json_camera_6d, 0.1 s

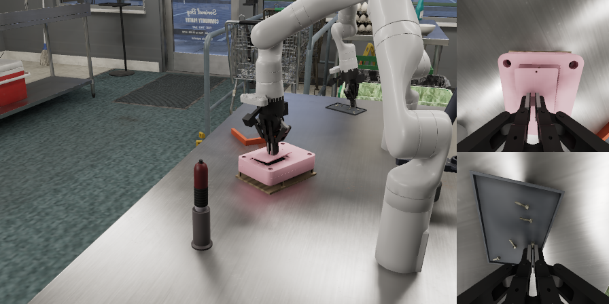R 542 -216 1925, 19 95 26, 57 -32 76, 2. L 125 -18 1255, 8 93 37, -65 -23 72, 7. Camera 579, 0 -92 -39
{"right": {"position": [0.542, -0.216, 1.925], "rotation": [-0.800, 0.003, 0.600, 0.568, -0.321, 0.758], "gripper": 0.002}, "left": {"position": [0.125, -0.018, 1.255], "rotation": [-0.755, 0.299, -0.583, -0.650, -0.231, 0.724], "gripper": 0.007}}

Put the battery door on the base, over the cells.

{"right": {"position": [0.542, -0.215, 1.925], "rotation": [-0.800, 0.004, 0.600, 0.567, -0.320, 0.759], "gripper": 0.000}, "left": {"position": [0.123, -0.016, 1.256], "rotation": [-0.761, 0.296, -0.577, -0.644, -0.233, 0.729], "gripper": 0.000}}
